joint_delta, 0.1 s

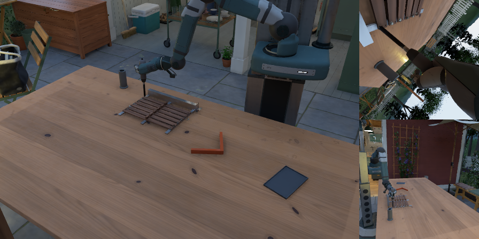R joints 88 62 101 -62 -90, 54 -679 164, -57 -81 -16, 82 -56 -12, 0, tips 35 63 103, 19 36 69, 5 35 70. Torso joints 711. Base. Camera 1469 41 880, -79 -28 -55, -32 95 -1

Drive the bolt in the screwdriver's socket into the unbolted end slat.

R499499501502501500t500502499i499509489m500508484 B500500500
